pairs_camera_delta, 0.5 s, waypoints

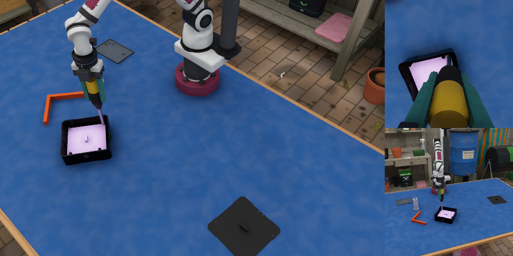R -301 -96 1135, -1 67 74, 99 11 -9, 36. Camera 961, 0 -64 -77

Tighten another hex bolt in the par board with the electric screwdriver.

position x=+0 y=-3 z=-5 rotation rx=+0.0 ry=-1.7 rz=-2.5 grip=-10
